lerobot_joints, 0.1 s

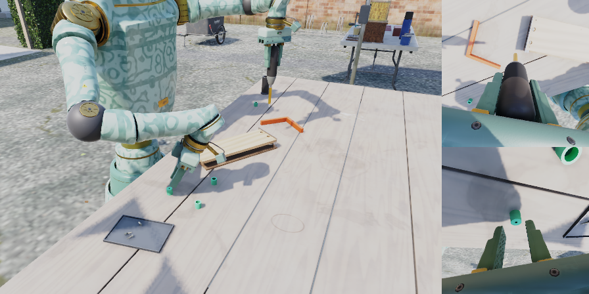R joints 54 41 -72 99 123 -140 -100, 357 -255 50, -41 -23 -88, 50 -87 0, 29. L joints 101 48 -86 105 135 -119 62, 476 230 292, 0 0 -100, -58 -82 0, 36. Torso joints 329. Base. Camera 813 -886 577, -38 79 -48, 90 44 0
{"right_j1.pos": 54.5, "right_j2.pos": 40.8, "right_j3.pos": -72.1, "right_j4.pos": 98.9, "right_j5.pos": 123.2, "right_j6.pos": -139.7, "right_j7.pos": -99.8, "right_grip.pos": 27, "left_j1.pos": 101.3, "left_j2.pos": 47.9, "left_j3.pos": -85.7, "left_j4.pos": 104.5, "left_j5.pos": 134.7, "left_j6.pos": -118.9, "left_j7.pos": 62.0, "left_grip.pos": 33, "t1.pos": 328.8, "forward.pos": 0.0, "left.pos": 0.0, "turn_left.pos": 0.0}

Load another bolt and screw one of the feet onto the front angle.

{"right_j1.pos": 51.9, "right_j2.pos": 40.5, "right_j3.pos": -70.8, "right_j4.pos": 97.9, "right_j5.pos": 119.8, "right_j6.pos": -138.7, "right_j7.pos": -102.2, "right_grip.pos": 26, "left_j1.pos": 101.5, "left_j2.pos": 47.9, "left_j3.pos": -85.7, "left_j4.pos": 104.5, "left_j5.pos": 134.9, "left_j6.pos": -119.0, "left_j7.pos": 62.1, "left_grip.pos": 23, "t1.pos": 328.9, "forward.pos": 0.0, "left.pos": -0.2, "turn_left.pos": 0.0}
